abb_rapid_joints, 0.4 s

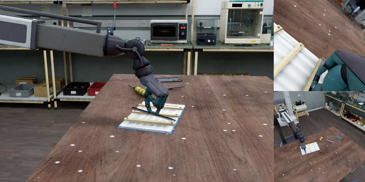R joints -5 81 204 -9 -58 22, 789 55 815, -21 5 -98, 95 -23 -21, 0, tips 16 34 122, 16 63 122, 7 33 73, -8 29 66, -17 31 58. Torso joints 645. Base. Camera 816 -974 1165, -8 96 -26, 100 8 0
MoveAbsJ [-4.7,80.7,203.6,-9.2,-57.6,21.8], vmax, fine, tool0;
g_MoveTo 0.0;
Set_thumb [16.0,33.8,121.6];
Set_index [15.9,62.6,122.3];
Set_middle [6.8,32.9,72.9];
Set_ring [-8.0,29.2,65.7];
Set_little [-17.2,30.8,58.3];
Set_torso [645.0];
Set_base [0.0,0.0,0.0];

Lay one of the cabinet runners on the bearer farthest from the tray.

MoveAbsJ [-4.5,80.1,206.1,-8.2,-57.5,20.5], vmax, fine, tool0;
Set_thumb [16.5,40.4,119.7];
Set_index [16.7,56.0,120.3];
Set_middle [6.8,32.9,72.8];
Set_ring [-8.7,29.8,64.5];
Set_little [-15.9,30.9,59.0];
Set_base [0.0,-0.2,0.0];
